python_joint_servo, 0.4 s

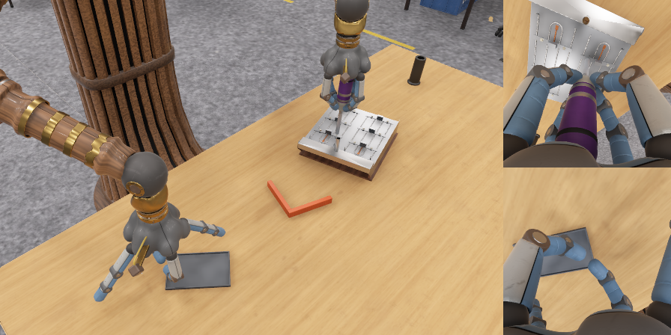R joints 53 83 -113 82 86 -66 -140, 724 -411 817, 0 0 -100, -99 15 0, 13, tips 0 -16 163, 146 0 158, 0 16 163, -146 0 157. L joints 47 65 -83 102 64 -101 131, 692 232 939, 3 3 -100, -15 -99 -4, 18, tips 0 19 177, 23 0 177, 1 -18 177, -16 0 178. Torso joints 367. Base. Camera 1260 -660 1630, -53 51 -68, 69 72 0
right.servo_j([0.922, 1.451, -1.979, 1.424, 1.503, -1.148, -2.449])
right.gripper.move(0.013)
right.move_thumb(0.000, -0.016, 0.163)
right.move_index(0.146, 0.000, 0.158)
right.move_middle(0.000, 0.016, 0.163)
right.move_ring(-0.146, 0.000, 0.157)
left.servo_j([0.826, 1.136, -1.448, 1.772, 1.110, -1.765, 2.287])
left.gripper.move(0.018)
left.move_thumb(0.000, 0.019, 0.177)
left.move_index(0.023, 0.000, 0.177)
left.move_middle(0.001, -0.018, 0.177)
left.move_ring(-0.016, 0.000, 0.178)
torso.move(0.367)
base.move(0.000, 0.000, 0.000)

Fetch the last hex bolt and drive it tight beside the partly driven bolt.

right.move_index(0.145, 0.000, 0.158)
right.move_ring(-0.147, 0.000, 0.156)
left.servo_j([0.827, 1.132, -1.449, 1.784, 1.107, -1.770, 2.296])
left.gripper.move(0.003)
left.move_thumb(0.003, 0.004, 0.168)
left.move_index(-0.013, 0.000, 0.152)
left.move_middle(0.009, 0.006, 0.160)
left.move_ring(-0.006, -0.001, 0.172)
